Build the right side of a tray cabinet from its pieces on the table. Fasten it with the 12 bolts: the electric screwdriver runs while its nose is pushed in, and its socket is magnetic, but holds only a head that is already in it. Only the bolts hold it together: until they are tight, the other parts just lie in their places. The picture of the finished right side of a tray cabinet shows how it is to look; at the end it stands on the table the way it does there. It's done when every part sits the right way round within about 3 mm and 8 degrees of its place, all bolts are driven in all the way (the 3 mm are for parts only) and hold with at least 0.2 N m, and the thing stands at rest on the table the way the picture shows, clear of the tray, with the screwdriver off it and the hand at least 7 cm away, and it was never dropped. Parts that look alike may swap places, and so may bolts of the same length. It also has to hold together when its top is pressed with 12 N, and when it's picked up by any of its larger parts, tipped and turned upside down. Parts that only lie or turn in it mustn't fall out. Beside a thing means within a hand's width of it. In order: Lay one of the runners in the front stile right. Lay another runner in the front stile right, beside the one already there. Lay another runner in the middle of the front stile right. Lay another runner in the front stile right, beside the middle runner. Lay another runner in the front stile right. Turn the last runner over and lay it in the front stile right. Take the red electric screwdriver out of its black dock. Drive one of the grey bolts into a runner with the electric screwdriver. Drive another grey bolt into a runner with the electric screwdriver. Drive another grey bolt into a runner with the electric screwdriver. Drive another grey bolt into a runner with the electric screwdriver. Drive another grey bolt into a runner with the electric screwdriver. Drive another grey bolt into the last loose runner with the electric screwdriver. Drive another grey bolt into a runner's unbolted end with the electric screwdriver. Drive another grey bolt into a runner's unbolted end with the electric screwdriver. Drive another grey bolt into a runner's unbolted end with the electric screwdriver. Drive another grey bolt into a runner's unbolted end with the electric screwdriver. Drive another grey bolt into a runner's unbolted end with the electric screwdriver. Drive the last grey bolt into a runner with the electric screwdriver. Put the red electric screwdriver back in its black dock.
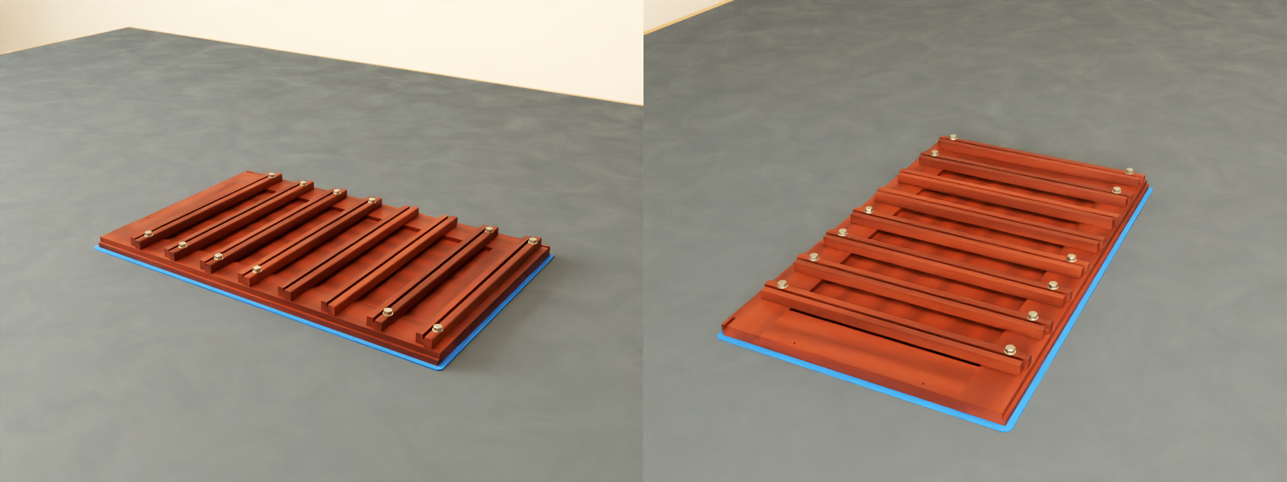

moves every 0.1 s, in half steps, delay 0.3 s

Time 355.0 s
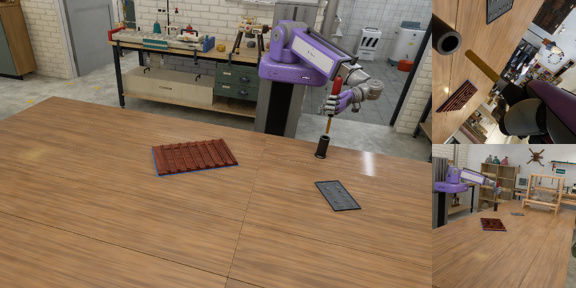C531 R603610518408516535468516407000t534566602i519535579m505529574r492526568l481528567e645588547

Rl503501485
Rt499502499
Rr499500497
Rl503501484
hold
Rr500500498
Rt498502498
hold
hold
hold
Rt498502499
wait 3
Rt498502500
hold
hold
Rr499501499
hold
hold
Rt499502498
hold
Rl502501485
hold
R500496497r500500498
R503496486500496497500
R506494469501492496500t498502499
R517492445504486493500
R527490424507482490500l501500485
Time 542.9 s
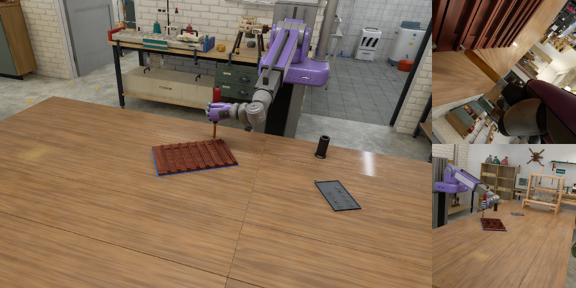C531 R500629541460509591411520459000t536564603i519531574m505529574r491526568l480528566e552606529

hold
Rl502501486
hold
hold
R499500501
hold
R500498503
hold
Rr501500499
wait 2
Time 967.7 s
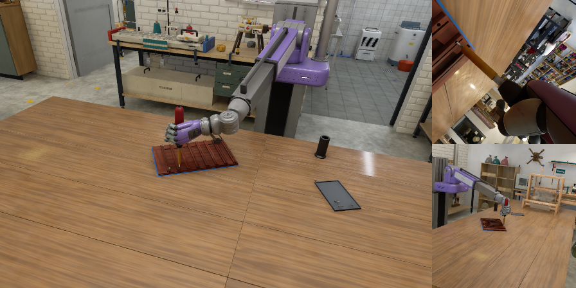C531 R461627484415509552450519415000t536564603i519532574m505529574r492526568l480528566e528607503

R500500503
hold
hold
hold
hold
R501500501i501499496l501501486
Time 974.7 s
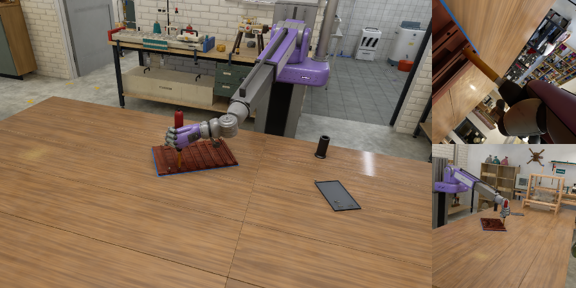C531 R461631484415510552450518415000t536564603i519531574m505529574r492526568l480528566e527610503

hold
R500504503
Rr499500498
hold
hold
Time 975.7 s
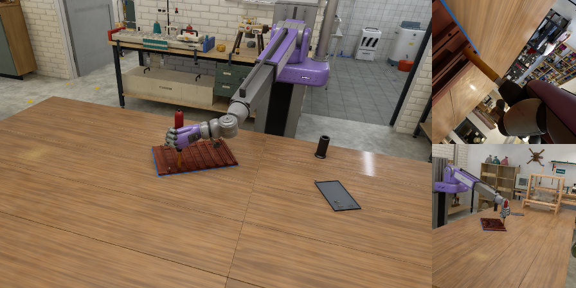C531 R461632484415510552450518415000t536564603i519531574m505529574r491526568l480528566e527610503

R499504501
hold
hold
hold
hold
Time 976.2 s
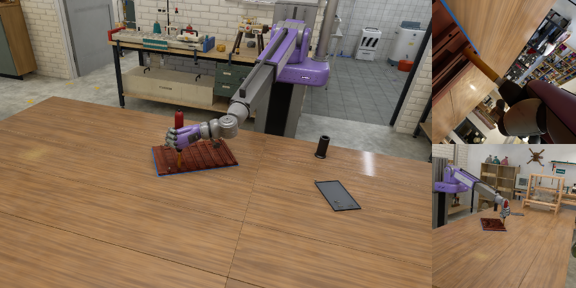C531 R461632484415510552450518415000t536564603i519531574m505529574r492526568l480528566e527611503

R499504501r500500499
hold
hold
hold
R500504503r500500498
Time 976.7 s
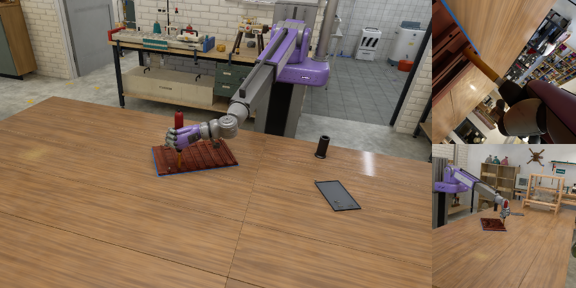C531 R461632484415510552450518415000t536564603i519531574m505529574r492526568l480528566e527611503

hold
hold
hold
hold
hold
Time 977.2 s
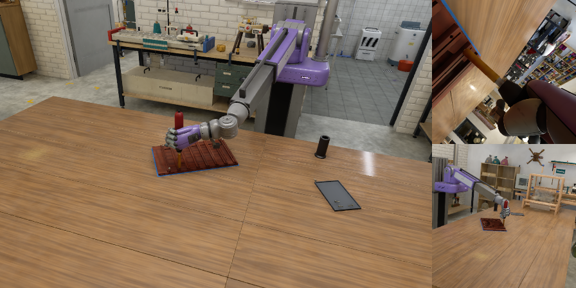C531 R461632484415511552451518415000t536564602i519531574m505529574r492526569l480528566e527611503

hold
R499504501l503501485
hold
Rr500501498
hold
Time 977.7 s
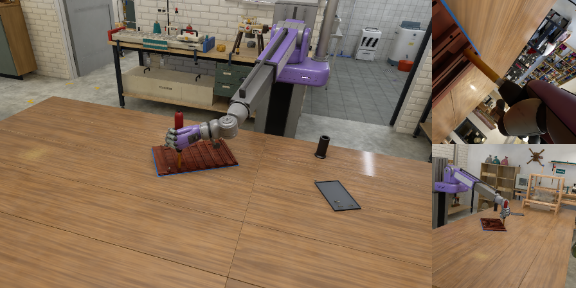C531 R461632484415511552450518415000t536564602i519531574m505529574r492526569l480528566e527611503

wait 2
R499502501l502501485
R500498500r500500498
R500494500503500500500
R496496499504500496500
R489498497506500492500
R485502495506500486500
R482504495506500483500
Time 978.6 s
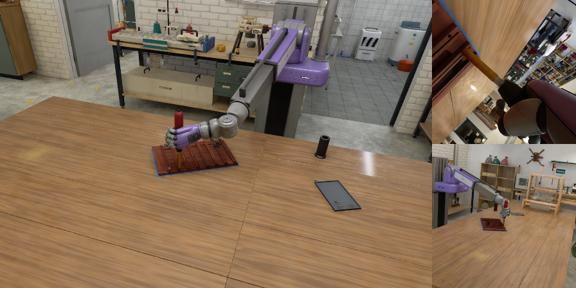C531 R461632484415512552451520415000t536564602i519531574m505529574r492526568l480528566e527609502

R483506494507500482500r500499498
R485506495509500483500
R485506495507500482500
R483508497506500483500
R483508497506500483500l503501485
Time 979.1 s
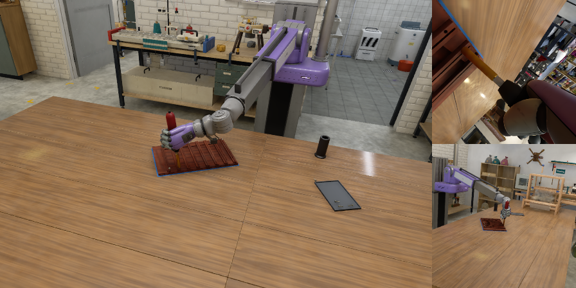C531 R457633482418520553454532417000t536564602i519531574m505529574r492526568l480528566e521604500

R483508497507500482500
R485508495507500482500
R486510494506500483500
R490506496504500487500
R494500497503500492500
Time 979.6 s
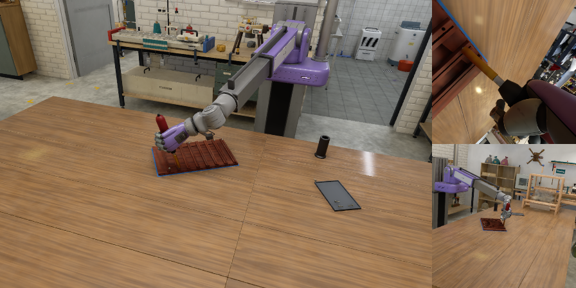C531 R453636481422530555460543419000t536564602i519531574m505529574r492526568l480528566e514600497

R499494499r500500498l502501485
R499488499
R497482497500500500500
R496480496
hold
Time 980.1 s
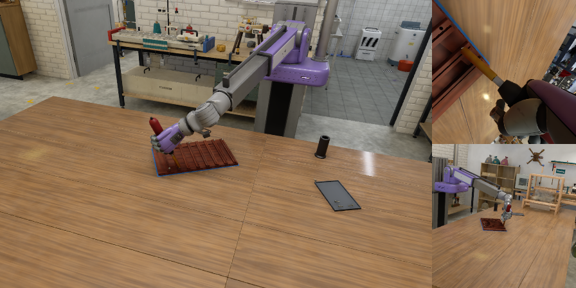C531 R451637480424533555463548420000t536564602i519531574m505529574r492526568l480528566e510598495

hold
Rr499501498
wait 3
Ri501500496r500500498
hold
hold
Rl503501485
hold
hold
Rr500500498
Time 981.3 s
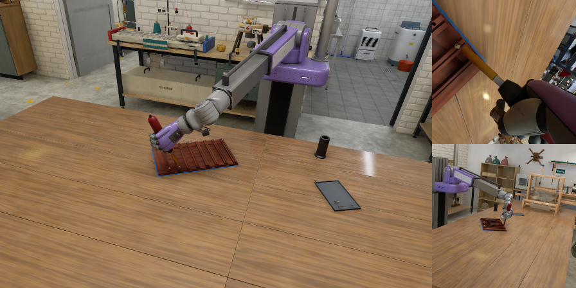C531 R451634479424533556463548420000t536564602i519531574m505529574r492526568l480528566e510596494

Ri501499497l502501485
hold
hold
Rr500499498
hold
Ri501498496
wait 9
Ri501499496
Rr501500498
hold
hold
R504496499
R516494490497498500500r499500498l501501485
R533492477497494503500
R557486461497492503500
R576482449496490504500l502501485
R587480444496488504500
R589482442497486506500
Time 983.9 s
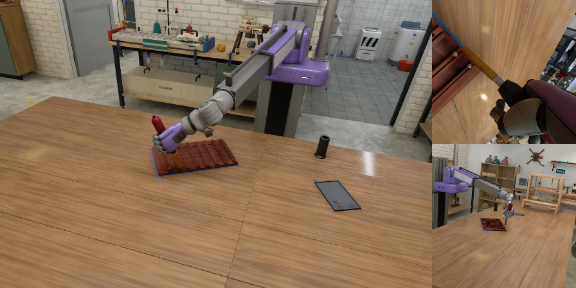C531 R456633475421532553465547419000t536564602i519531573m505529574r492526568l480528566e516596492

R589480445497486506500i500500497r500501498
R590480446494488506500
R590480449494488506500
R590484452496488504500
R593486455496488504500
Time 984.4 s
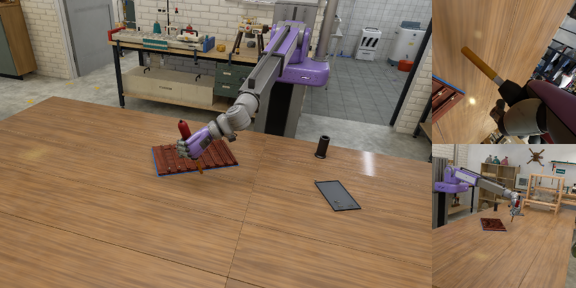C531 R478629460415529543472543414000t536564602i519532573m505529574r492526568l480528566e536595484

R596486458496488504500r500500498
R594488462494488506500
R594488465494486506500i501499497
R595486466496486504500l502501485
R598484469494488503500
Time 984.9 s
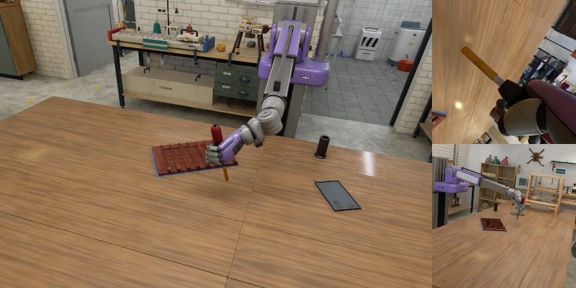C531 R499626449410526534478539411000t536564602i519532573m505529574r492527568l480528566e553594480

R599486473494488503500r500499498
R598490478494488506500
R599492476496488504500
R599494476496488504500
R601496481494488503500l503501484
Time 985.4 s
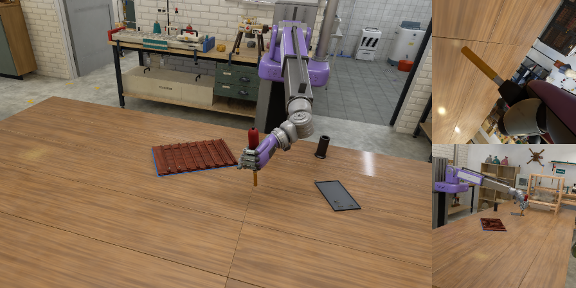C531 R523624440405523522486534407000t536564602i519532573m505529574r492526568l480528566e574594478

R598498486493488504500
R598498489493488504500
R596500490496488504500r499500498l502501485
R595502492496488504500
R599504493494488503500i501498497
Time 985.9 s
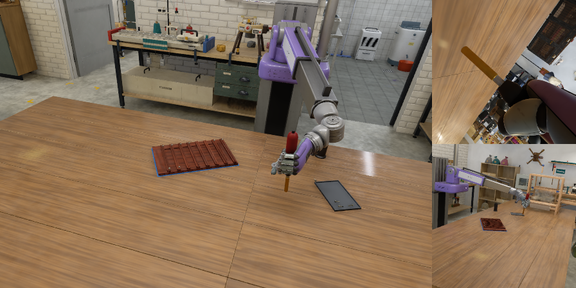C531 R548623434403519511495529405000t536564602i519532573m505529574r492526568l480528566e595596479

R602504496494488503500
R603504500494488503500
R605502505494488503500
R604500510494488503500
R606502515493488504500i501499496
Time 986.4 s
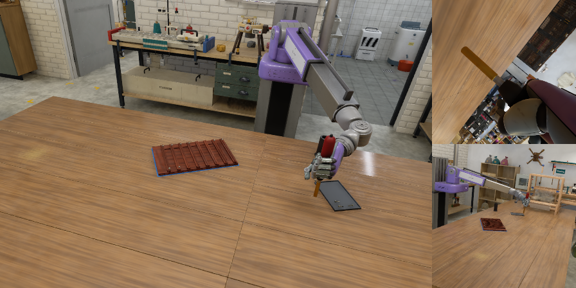C531 R576624431401515499504525403000t536564602i519531574m505529574r491526568l480528566e619601482

R602506516491488503500
R590508513494490503500r500501498
R571512510496492501500
R547518508497494500500
R523522506
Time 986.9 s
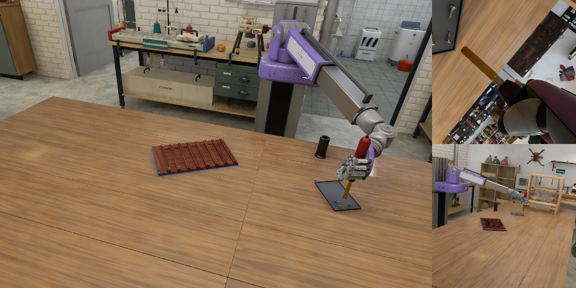C531 R601626433401511489513519403000t536564602i519531574m505529574r491526568l480528566e639605489

R508518503
R501512501l502501486
Ri501500496
hold
Rr501500498
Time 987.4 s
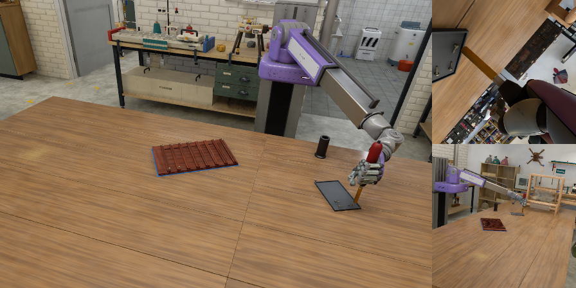C531 R608631434401510486516518403000t536564602i519531574m505529574r491526568l480528566e645610490

hold
hold
Ri501499497r500499498
hold
hold
hold
Rr499500498
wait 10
R499498501r500501499
R497502503i501498497
R493506504
R494508506
R496506504
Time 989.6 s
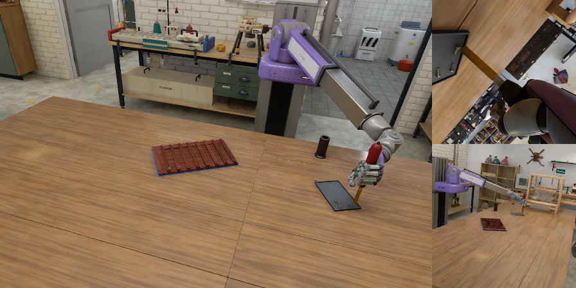C531 R608632434401510486516518403000t536564602i519532574m505529574r492526568l480528566e644611490

R503504503r500500498
R506502503
R514500503501496499500
R518500502501488499500t498501499i500499496l502502487
R514498497500478500500
